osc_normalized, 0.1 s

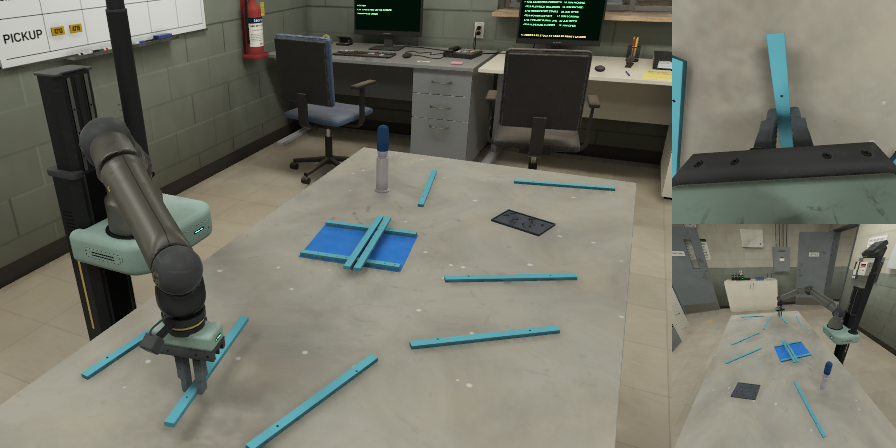R 560 -434 46, 0 0 -100, -98 -19 0, 17. Base. Camera 1144 -1056 725, -40 81 -42, 90 44 -2

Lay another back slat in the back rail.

[-0.002, 0.106, 0.015, 0.005, 0.003, -0.113, 0.81, 0.000, 0.000, 0.000]
